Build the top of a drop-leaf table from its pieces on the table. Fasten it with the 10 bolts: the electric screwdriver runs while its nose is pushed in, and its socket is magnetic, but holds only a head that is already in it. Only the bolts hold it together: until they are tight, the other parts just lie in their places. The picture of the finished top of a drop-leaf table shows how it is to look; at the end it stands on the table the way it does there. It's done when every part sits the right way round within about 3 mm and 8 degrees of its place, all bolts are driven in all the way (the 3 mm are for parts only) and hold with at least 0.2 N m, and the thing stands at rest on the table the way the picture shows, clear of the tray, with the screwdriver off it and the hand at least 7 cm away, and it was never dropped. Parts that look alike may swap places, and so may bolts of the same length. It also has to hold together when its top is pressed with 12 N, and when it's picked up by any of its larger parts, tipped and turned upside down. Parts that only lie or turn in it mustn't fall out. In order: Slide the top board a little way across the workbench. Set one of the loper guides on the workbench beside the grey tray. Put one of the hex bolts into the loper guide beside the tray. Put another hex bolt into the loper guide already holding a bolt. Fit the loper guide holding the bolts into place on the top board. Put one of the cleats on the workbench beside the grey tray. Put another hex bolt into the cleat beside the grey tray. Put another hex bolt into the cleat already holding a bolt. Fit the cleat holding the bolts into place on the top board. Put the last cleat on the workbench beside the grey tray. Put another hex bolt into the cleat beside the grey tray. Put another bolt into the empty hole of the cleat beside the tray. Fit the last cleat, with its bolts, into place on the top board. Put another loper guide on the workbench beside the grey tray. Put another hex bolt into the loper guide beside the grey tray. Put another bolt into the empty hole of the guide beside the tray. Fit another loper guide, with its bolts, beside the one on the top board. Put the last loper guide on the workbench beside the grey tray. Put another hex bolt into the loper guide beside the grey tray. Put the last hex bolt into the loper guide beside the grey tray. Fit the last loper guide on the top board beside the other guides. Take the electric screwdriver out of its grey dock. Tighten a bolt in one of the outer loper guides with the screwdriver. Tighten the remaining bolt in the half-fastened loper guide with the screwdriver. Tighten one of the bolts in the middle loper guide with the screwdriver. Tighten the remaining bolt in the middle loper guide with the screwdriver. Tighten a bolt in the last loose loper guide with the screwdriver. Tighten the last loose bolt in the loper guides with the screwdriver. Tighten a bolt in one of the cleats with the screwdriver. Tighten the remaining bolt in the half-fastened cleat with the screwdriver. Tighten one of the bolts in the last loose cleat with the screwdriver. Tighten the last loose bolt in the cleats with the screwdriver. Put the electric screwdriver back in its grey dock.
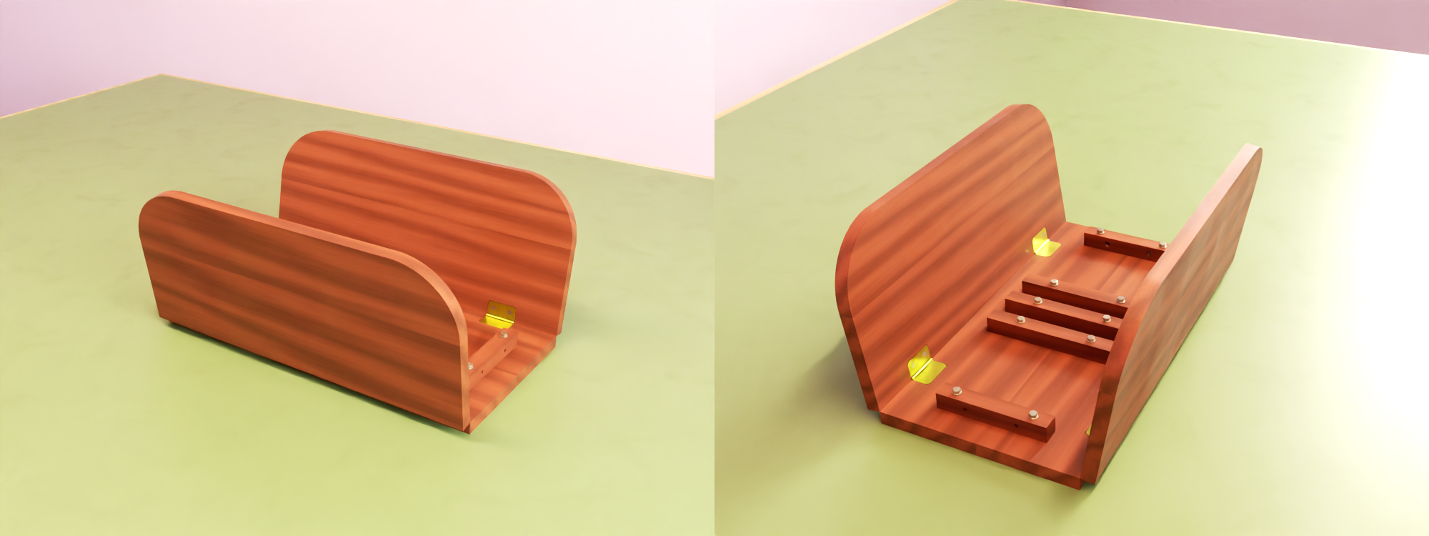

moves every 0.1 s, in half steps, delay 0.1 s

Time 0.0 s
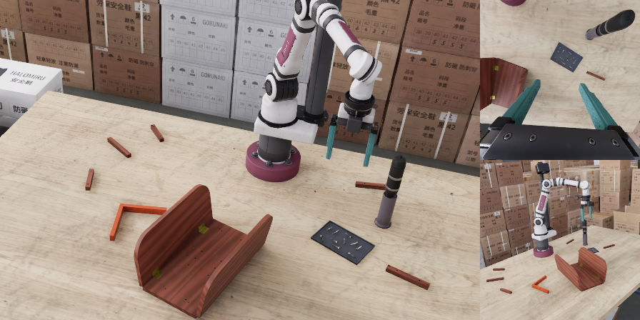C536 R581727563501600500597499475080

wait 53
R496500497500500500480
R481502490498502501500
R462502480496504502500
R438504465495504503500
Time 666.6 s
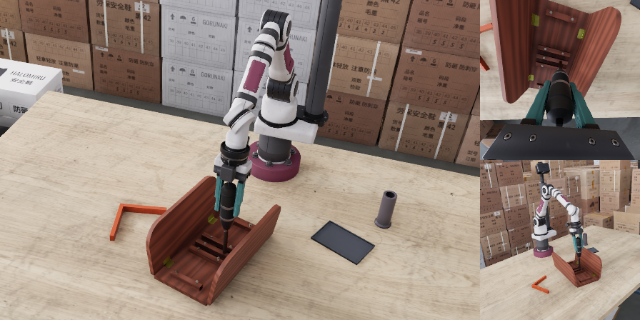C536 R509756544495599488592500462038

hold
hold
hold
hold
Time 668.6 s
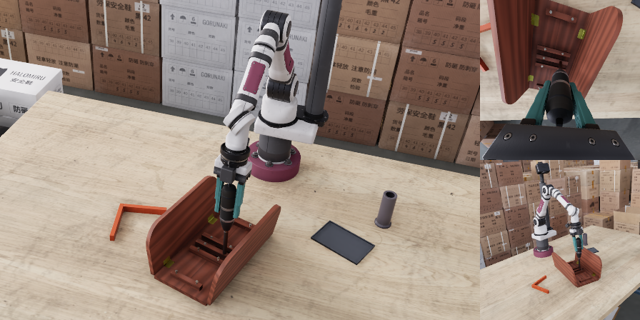C536 R509757544495599487592500462038

hold
hold
hold
hold
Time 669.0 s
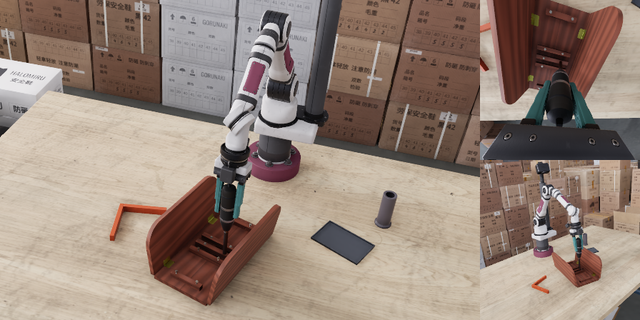C536 R509758544495599488592500462038

hold
hold
hold
hold
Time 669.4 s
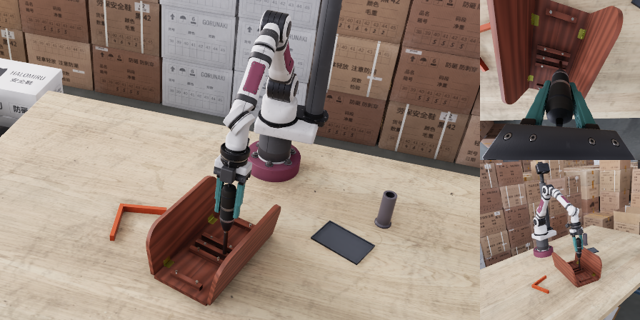C536 R509758544495599487592500462038

hold
hold
hold
hold
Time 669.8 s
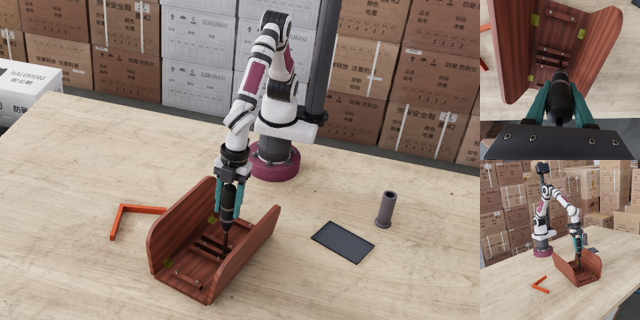C536 R509758544495599487592500462038

hold
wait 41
R499490503
R499466503
R498464501
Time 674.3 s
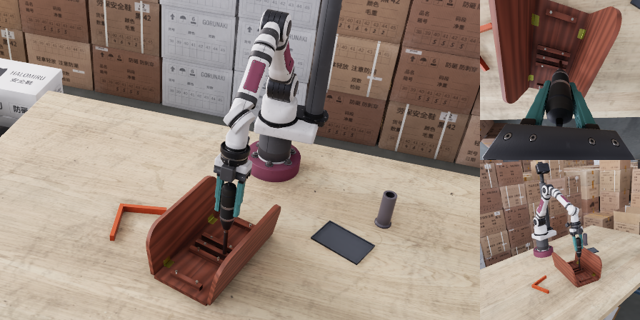C536 R509756544495599487592499462038

R499472498
R496488493
R492492486
R489496479
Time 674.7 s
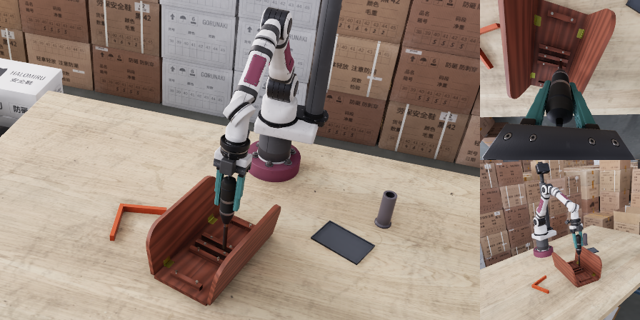C536 R508752543495599488592500462038

R486498474
R485504476
R488506482
R492506489
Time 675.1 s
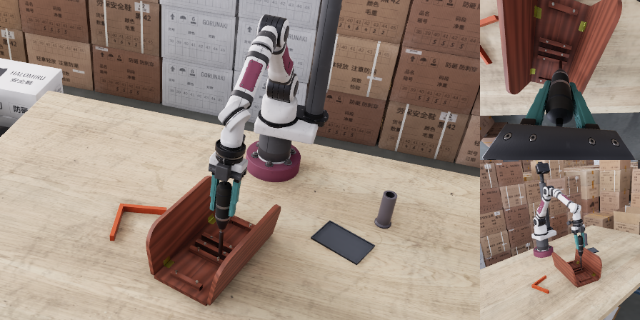C536 R506752538495599488592500462038

R495504496
hold
R501500502
hold
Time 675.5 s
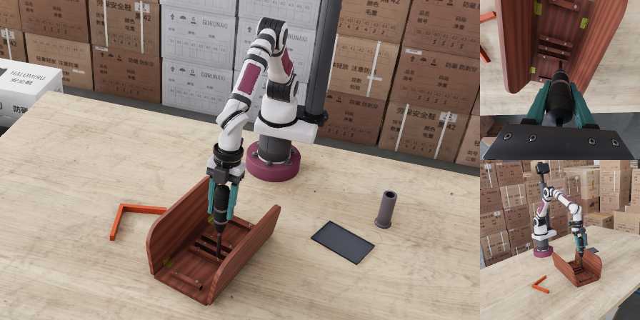C536 R505753537495599487592500462038

hold
R500498500
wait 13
R500500500
R500504500
R500506500
R500506500
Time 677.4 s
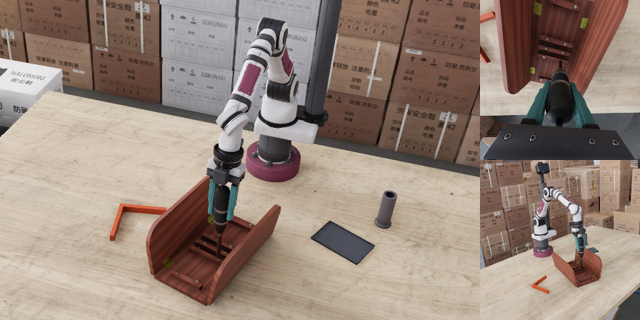C536 R505754537495599487592500462038

R500506500
hold
hold
hold
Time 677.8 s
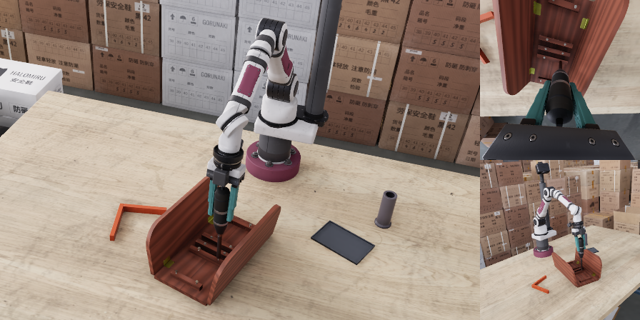C536 R505755537495599488592500462038

R500504500
hold
hold
hold
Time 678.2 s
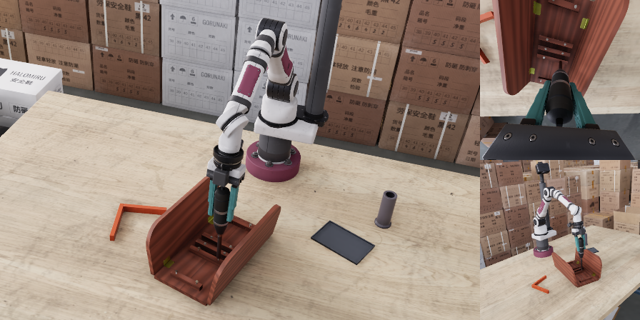C536 R505755537496599488592499462038

R500504500
hold
R500504500
hold
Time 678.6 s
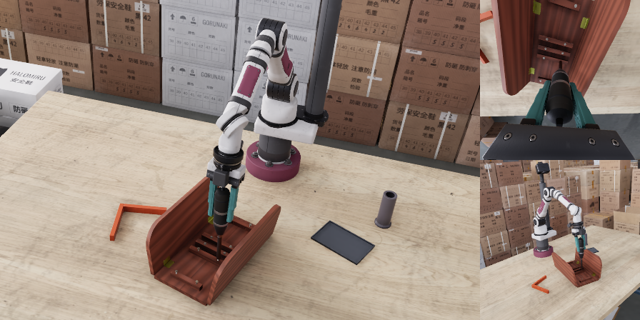C536 R505755537495599487592500462038

R500504500
hold
R500506500
hold
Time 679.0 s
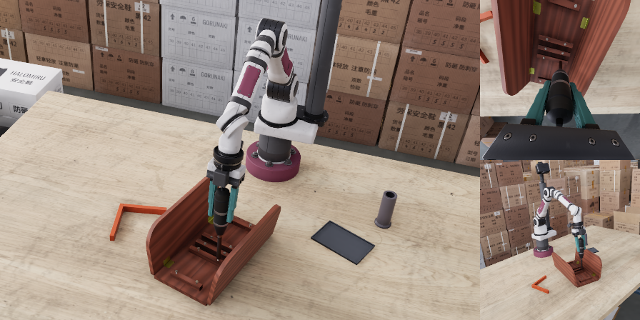C536 R505755537495599487592500462038

hold
hold
hold
hold
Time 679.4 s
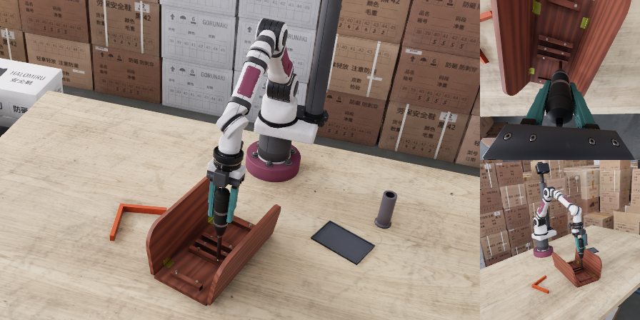C536 R505756537495599487592500462038

hold
R500506500
hold
R500504500
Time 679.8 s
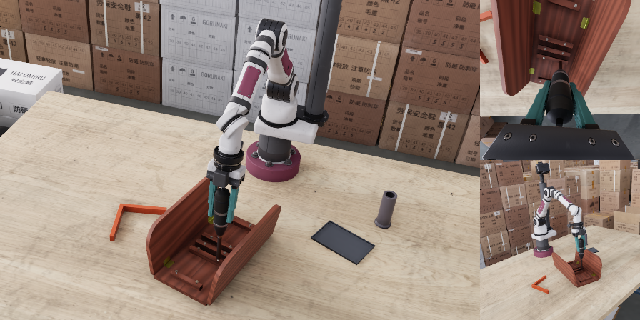C536 R505756537495599487592500462038

hold
R500504500
hold
hold
